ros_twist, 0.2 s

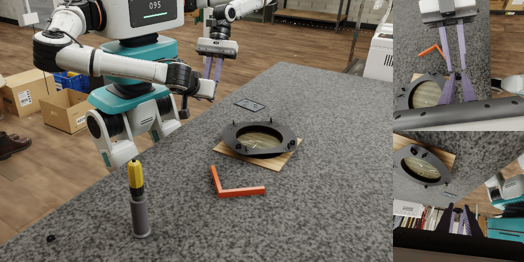R 409 -26 949, -35 75 -56, -91 -42 1, 29. L 391 10 956, 23 -51 -83, -90 -43 1, 18. Base. Camera 1106 -764 1400, -62 62 -49, 71 71 0

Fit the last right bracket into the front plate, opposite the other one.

right_twist: {linear: {x: 0.011, y: -0.023, z: 0.021}, angular: {x: 0.00, y: 0.00, z: 0.00}}
right_gripper: {position: 0.029}
left_twist: {linear: {x: 0.000, y: 0.000, z: 0.000}, angular: {x: 0.00, y: 0.00, z: 0.00}}
left_gripper: {position: 0.015}
cmd_vel: {linear: {x: 0.000, y: 0.000}, angular: {z: 0.00}}
